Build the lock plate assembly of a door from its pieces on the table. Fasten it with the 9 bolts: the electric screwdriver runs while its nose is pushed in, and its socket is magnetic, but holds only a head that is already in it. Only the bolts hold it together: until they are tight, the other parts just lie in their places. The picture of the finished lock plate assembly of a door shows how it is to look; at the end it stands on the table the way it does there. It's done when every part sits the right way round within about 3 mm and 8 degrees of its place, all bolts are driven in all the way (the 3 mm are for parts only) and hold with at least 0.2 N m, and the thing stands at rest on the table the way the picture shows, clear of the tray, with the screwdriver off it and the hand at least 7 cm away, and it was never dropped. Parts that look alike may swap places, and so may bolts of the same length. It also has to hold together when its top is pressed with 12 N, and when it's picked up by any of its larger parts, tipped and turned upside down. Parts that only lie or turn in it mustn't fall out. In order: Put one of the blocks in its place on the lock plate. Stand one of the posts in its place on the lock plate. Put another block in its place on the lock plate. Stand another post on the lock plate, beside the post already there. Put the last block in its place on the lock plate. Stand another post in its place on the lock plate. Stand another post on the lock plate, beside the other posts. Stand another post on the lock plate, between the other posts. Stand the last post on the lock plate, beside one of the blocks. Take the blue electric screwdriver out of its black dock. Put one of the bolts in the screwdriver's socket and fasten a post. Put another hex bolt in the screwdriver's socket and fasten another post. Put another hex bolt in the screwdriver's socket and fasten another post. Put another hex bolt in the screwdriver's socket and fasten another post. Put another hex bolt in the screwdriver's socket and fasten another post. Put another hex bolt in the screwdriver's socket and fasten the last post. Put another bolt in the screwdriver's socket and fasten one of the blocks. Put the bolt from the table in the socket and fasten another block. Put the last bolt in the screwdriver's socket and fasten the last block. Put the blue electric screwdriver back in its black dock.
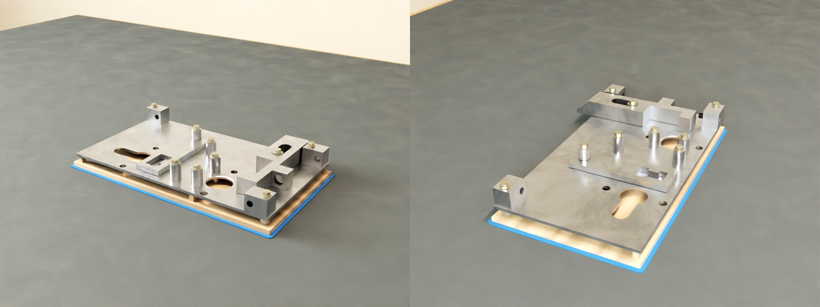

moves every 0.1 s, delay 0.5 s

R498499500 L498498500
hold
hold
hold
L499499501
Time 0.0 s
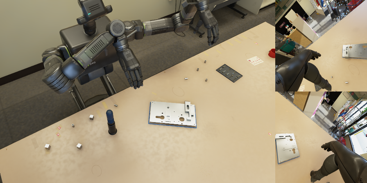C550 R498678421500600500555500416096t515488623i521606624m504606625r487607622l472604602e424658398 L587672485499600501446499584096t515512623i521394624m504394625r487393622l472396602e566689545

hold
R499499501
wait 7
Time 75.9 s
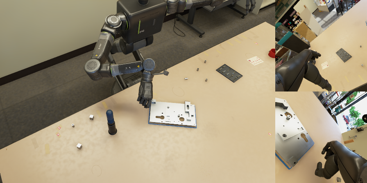C550 R506745433477597497509499400017t517524607i517570608m507543574r490540566l479539560e433711469 L658672561499600500446499584096t515512623i521394624m504394625r487393622l472396602e638689622

R447500494500506485500
R446500492499505485500e468453549
R446501488499506485500
R448504484499506485500
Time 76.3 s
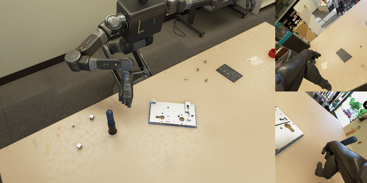C550 R484746434496600499502499400017t517524607i517570608m507543574r490540566l479539560e406700485 L658672561499600501446499584096t515512623i521394624m504394625r487393622l472396602e638689622

R451507482499506486500
R457509481498506486500
R464512482497505487500
R474517486497504490500
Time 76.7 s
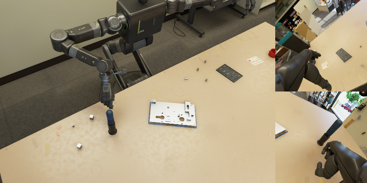C550 R463746431517599499494500400017t517524607i517570608m507543574r490540566l479539560e392681505 L658672561499600500446499584096t515512623i521394624m504394625r487393622l472396602e638689622

R483520489498503493500
R492521494499502496500
R497518497
R499510499
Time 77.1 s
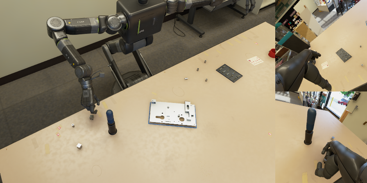C550 R444749424536593495485500401017t517524607i517570608m507543574r490540566l479539560e390675512 L658672561499600500446499584096t515512623i521394624m504394625r487393622l472396602e638689622

R500503500
hold
hold
hold
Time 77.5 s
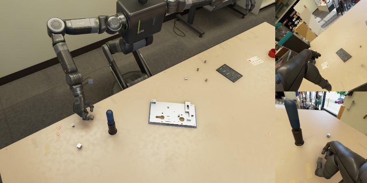C550 R438757420544589492482500402017t517524607i517570608m507543574r490540566l479539560e390677510 L658672561499600501446499584096t515512623i521394624m504394625r487393622l472396602e638689622

hold
hold
hold
hold
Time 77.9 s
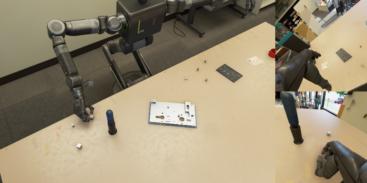C550 R438760419544589491481499402017t517524607i517570608m507543574r490540566l479539560e390678509 L658672561499600501446499584096t515512623i521394624m504394625r487393622l472396602e638689622

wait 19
R501502500
R502505500
R501507500501499500500
R500507500
R500504500500500500500
hold
hold
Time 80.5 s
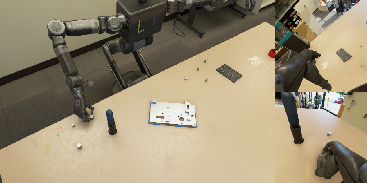C550 R438761419544589491482499402017t517524607i517570608m507543574r490540566l479539560e391679509 L658672561499600501446499584096t515512623i521394624m504394625r487393622l472396602e638689622

Rt500502500i500498500
Rt500505500i500495500
Ri500495500
Rt500504500i500495500
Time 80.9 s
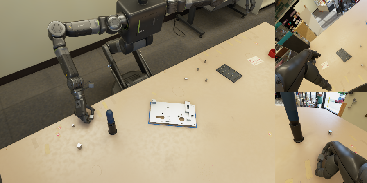C550 R438763419544589492482500402017t517524607i517570608m507543574r490540566l479539560e391679508 L658672561499600501446499584096t515512623i521394624m504394625r487393622l472396602e638689622

Ri501495500
Ri501495500
Rt500502500i501494500
Rt500503500i500500499
Rt500501499i500498499
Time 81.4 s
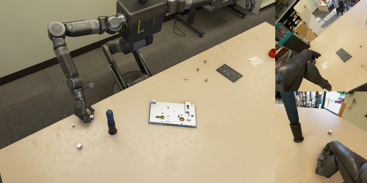C550 R438763419544589492482500402010t517529607i517564608m507543574r490540566l479539560e391679508 L658672561499600501446499584096t515512623i521394624m504394625r487393622l472396602e638689622

Rt501503498i501495497m500500498r500500498l500500498
R500500500t501505497i502491496m500500497r500500497
Rt501507497m500500497l501500497
Rt500507497i501491496m500500497r500500497
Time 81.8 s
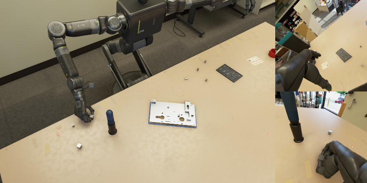C550 R438763419544589492482500402006t517530607i518561609m507543574r490540566l479539560e391679508 L658672561499600501446499584096t515512623i521394624m504394625r487393622l472396602e638689622

Rm500500497r500500497l501501497
Rm500500497
Rm500500497r500500497l500500498
Rm500500497l500500498
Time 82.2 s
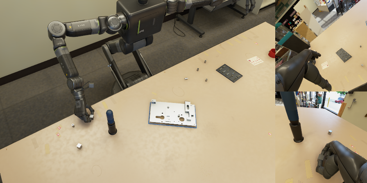C550 R438763419544589492482500402005t518531606i519560608m507543571r490540563l479539558e391679508 L658672561499600501446499584096t515512623i521394624m504394625r487393622l472396602e638689622

Rm500500497r500501497l500500498
Rm500500497l500501498
Rm500501498r500501498l500501498
Rm500501498r500501498
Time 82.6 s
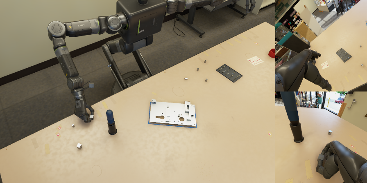C550 R438763419544589492482500402005t518532607i518560608m507543568r490540560l479540555e391679508 L658672561499600501446499584096t515512623i521394624m504394625r487393622l472396602e638689622

Rm500501499l500501499
Rm500501499r499501499
Rr499502499
Ri502490495
R500499500r500501500
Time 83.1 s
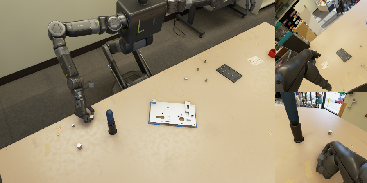C550 R438763419544589492482500402005t518532607i518560608m507544564r490541557l479541552e391679508 L658672561499600501446499584096t515512623i521394624m504394625r487393622l472396602e638689622

R500494500
R500487500
R501480500500497502500
R504477500501493505500
R508480501501489508500
R512485501501487511500
R514489501500486512500
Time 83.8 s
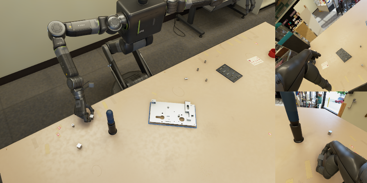C550 R438761419544589492482500402006t518532607i518560609m507545563r490543556l478542551e391678508 L658672561499600501446499584096t515512623i521394624m504394625r487393622l472396602e638689622

R516491501500485512500
R518492502499485512500t499507497
R520493503498485512500
R521494503498485512500
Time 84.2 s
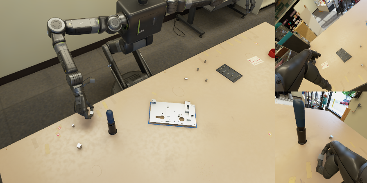C550 R440754420537593497493500400006t518532607i518560609m507545563r490543556l478542551e391676509 L658672561499600501446499584096t515512623i521394624m504394625r487393622l472396602e638689622

R522495504497485512500
R522496504496485512500
R523496504496485512500
R524497503495485512500
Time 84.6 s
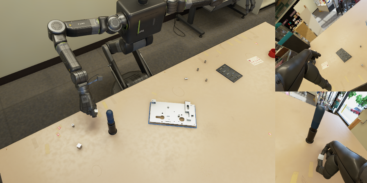C550 R447750421517598503517500402006t517532607i518560609m507545563r490543556l478542551e392678506 L658672561499600501446499584096t515512623i521394624m504394625r487393622l472396602e638689622

R525497503494486511500
R525497504494486510500
R525497504494485510500i502490494
R525498504493485510500
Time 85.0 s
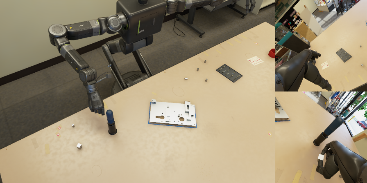C550 R455749422501600500536500407006t517532607i518560609m507545563r490543556l478542551e393681502 L658672561499600501446499584096t515512623i521394624m504394625r487393622l472396602e638689622

R526500504492485510500
R526500505491485509500
R526500505491485508500
R526501505491485508500
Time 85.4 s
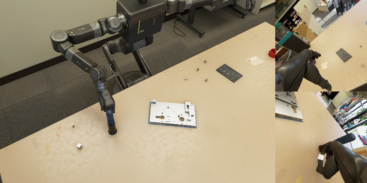C550 R466748423484598489557500418006t517532607i518560609m507545563r490543556l478542551e397689496 L658672561499600501446499584096t515512623i521394624m504394625r487393622l472396602e638689622

R527502505491485508500
R527502505490485507500
R526502506489485507500
R526503506489485506500e510511491
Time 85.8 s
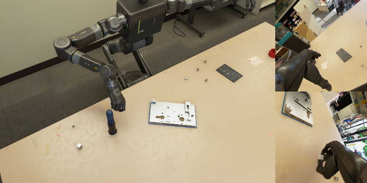C550 R476748424475593473574500432006t517532607i518560609m507545563r490543556l478542551e401696491 L658672561499600501446499584096t515512623i521394624m504394625r487393622l472396602e638689622

R526505505489485505500
R525506504489485504500
R524509505489486504500
R519514504490488503500
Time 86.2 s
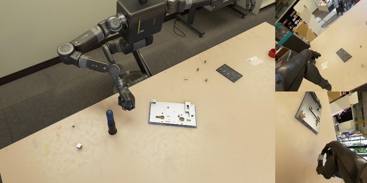C550 R488749426473585454587500450006t517532607i518560609m507545563r490543556l478542551e406702486 L658672561499600501446499584096t515512623i521394624m504394625r487393622l472396602e638689622

R513519503492490502500
R506519502495494501500t501506497
R503516502498497500500
R500509501
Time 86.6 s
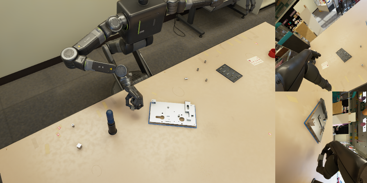C550 R499752427479574436595500469006t517532607i518560609m507545563r490543556l478542551e410708483 L658672561499600501446499584096t515512623i521394624m504394625r487393622l472396602e638689622

hold
hold
hold
hold
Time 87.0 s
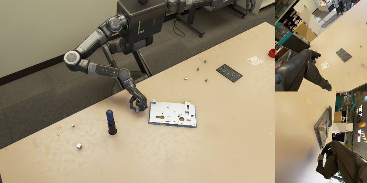C550 R503759427484568429598500479006t518532607i518560609m507545563r490543556l478542551e411712483 L658672561499600501446499584096t515512623i521394624m504394625r487393622l472396602e638689622

hold
R500501500
R500503500
R500505501
R499504501t500505498i501492496
Rt500502499i500497499
Rt500499500i500501500
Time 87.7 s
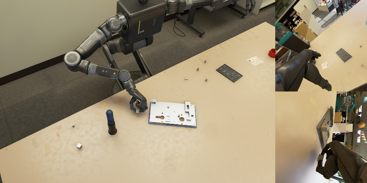C550 R503760427485568429598500479006t518532607i518560609m507545563r490543556l478542551e411712483 L658672561499600501446499584096t515512623i521394624m504394625r487393622l472396602e638689622

R500499500t500498500
Rt500497500i500502499
Rt500497500i500502499
Rt499494501i499507500m500499502r500499501l500499501
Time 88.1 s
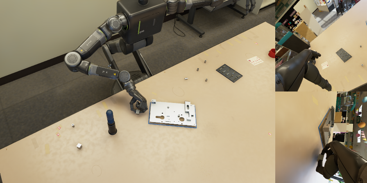C550 R503762427485568429598500479006t518532607i518560609m507545563r490543556l478542551e411713483 L658672561499600501446499584096t515512623i521394624m504394625r487393622l472396602e638689622

Rt499495500i499507500m500499505r500499502l500500503
Rt499498500i499505500m500500506r500498506l500499504
Rt500500499m500500506r500499504l501497504
Rt500501499m500500506r500497504l501498505
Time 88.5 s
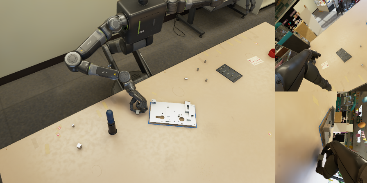C550 R503762427485568429598500479009t518529607i518562608m507545563r490543556l478542551e412713483 L658672561499600501446499584096t515512623i521394624m504394625r487393622l472396602e638689622

Rm500499505r500498503
Rr500499503
Rl500500502
Rr500501502
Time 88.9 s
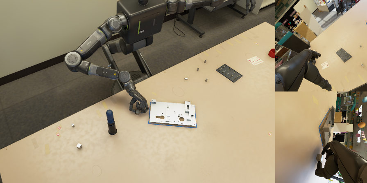C550 R503762427485568429598500479017t517524607i517569608m507544568r490541560l478541554e412713483 L658672561499600501446499584096t515512623i521394624m504394625r487393622l472396602e638689622

hold
Rm500500501
hold
Rr500500501
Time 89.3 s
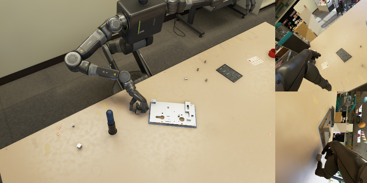C550 R503762427485568429598500479016t517525606i517569608m507543574r490539565l478539559e412713483 L658672561499600501446499584096t515512623i521394624m504394625r487393622l472396602e638689622

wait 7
Rt500498500i500501499
R499493501t500496500i500503499
R499484501
R499474500500498500500
R499470499501494500500
R499470500503489500500
R499474501505486500500
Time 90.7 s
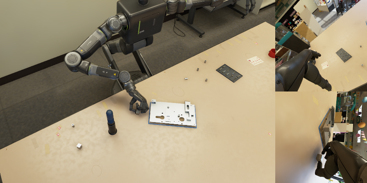C550 R503761428485568429598500479018t517523606i517570607m507543574r490540566l478539560e411713483 L658672561499600501446499584096t515512623i521394624m504394625r487393622l472396602e638689622

R499479501505484500500
R499484500505482499500
R499488499505482500500
R499490499505482500500
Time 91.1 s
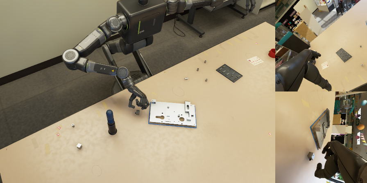C550 R503750428490569429599501487022t517521606i517572607m507543575r490540566l478539560e409707484 L658672561499600501446499584096t515512623i521394624m504394625r487393622l472396602e638689622

R499492500506482501500
R499492500506482501500
R500494500505482501500
R501495500505482502500
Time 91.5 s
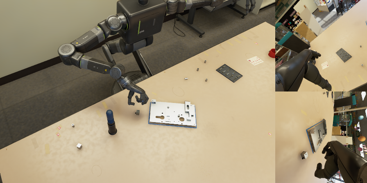C550 R504744428505574433600501509022t517521606i517572607m507543575r490540566l478539560e406701486 L658672561499600501446499584096t515512623i521394624m504394625r487393622l472396602e638689622

R500496500505482502500
R500497501504482502500e513504489
R500498501504482503500
R500498500504482504500
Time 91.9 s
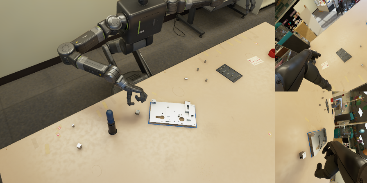C550 R504741428520579442594501534022t517521606i517572607m507543575r490540566l478539560e406700485 L658672561499600501446499584096t515512623i521394624m504394625r487393622l472396602e638689622

R500500500504482504500
R499500501504482504500
R499501501504482504500
R500502500503483504500
